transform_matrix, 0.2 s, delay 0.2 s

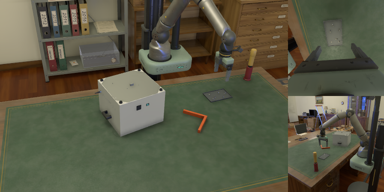R 505 205 157, -1 0 -100, 100 8 -1, 100. Base. Camera 1849 -665 1065, -78 24 -57, 28 96 2
matrix: -0.084 0.996 -0.005 0.505 0.996 0.084 -0.001 0.205 -0.001 -0.005 -1.000 0.157; gripper: 0.100
base: 0.000 0.000 0.000

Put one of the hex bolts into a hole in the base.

matrix: -0.086 0.996 -0.001 0.497 0.996 0.086 0.004 0.232 0.004 -0.001 -1.000 0.151
